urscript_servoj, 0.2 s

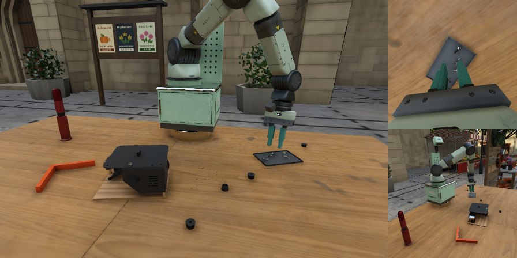R joints -44 57 33 113 -73 39 -28, 188 361 61, 15 -6 -99, -38 -93 0, 26. Camera 934 229 353, -92 -21 -32, -22 97 0
servoj([-0.7594, 0.9951, 0.5694, 1.9704, -1.2656, 0.6769, -0.4858])
rq_move(184)

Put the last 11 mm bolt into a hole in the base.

servoj([-0.7537, 1.0336, 0.6034, 1.9405, -1.2866, 0.6576, -0.6355])
